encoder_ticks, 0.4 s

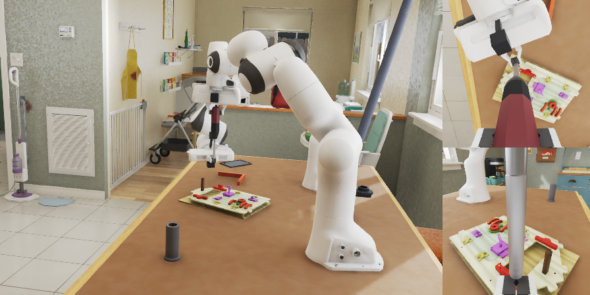R joints -26 40 24 119 57 84 29, 521 -185 128, -34 94 -9, 94 34 0, 1. L joints 12 39 53 77 -30 78 -25, 517 -173 341, 0 -2 -100, -100 0 0, 34. Camera 208 1623 590, 15 -96 -22, -99 -16 4
1754,2500,2326,3398,2698,2998,2372,1,2186,2488,2655,2927,1702,2938,1763,34

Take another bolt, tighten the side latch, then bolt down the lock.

1753,2499,2327,3398,2698,3000,2373,0,2186,2486,2656,2924,1705,2941,1761,0
